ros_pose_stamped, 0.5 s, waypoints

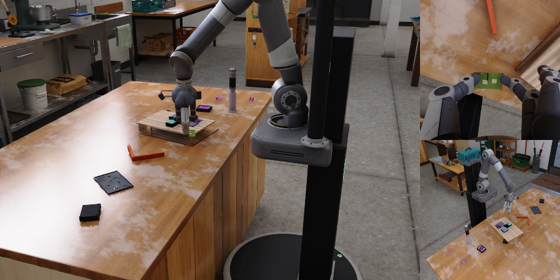R 457 33 126, 0 0 -100, 38 -93 0, 44, tips 0 -35 176, 30 105 171, 0 33 178, -30 105 171. Base. Camera -170 1495 751, 31 -87 -39, -94 -33 -2
pose: {position: {x: 0.4572, y: 0.0326, z: 0.1265}, orientation: {x: 0.982, y: 0.191, z: -0.001, w: 0.001}}
gripper: {position: 0.0440}
thumb: {thumb_x: 0.0000, thumb_y: -0.0346, thumb_z: 0.1757}
index: {index_x: 0.0303, index_y: 0.1053, index_z: 0.1711}
middle: {middle_x: 0.0000, middle_y: 0.0328, middle_z: 0.1780}
ring: {ring_x: -0.0303, ring_y: 0.1053, ring_z: 0.1711}
base: {forward: 0.0000, left: 0.0000, turn_left: 0.000}

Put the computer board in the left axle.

pose: {position: {x: 0.4771, y: -0.0303, z: 0.1261}, orientation: {x: 0.995, y: -0.098, z: 0.001, w: -0.001}}
gripper: {position: 0.0293}
thumb: {thumb_x: 0.0000, thumb_y: -0.0301, thumb_z: 0.1743}
index: {index_x: 0.0303, index_y: 0.1057, index_z: 0.1710}
middle: {middle_x: 0.0000, middle_y: 0.0261, middle_z: 0.1764}
ring: {ring_x: -0.0303, ring_y: 0.1057, ring_z: 0.1710}
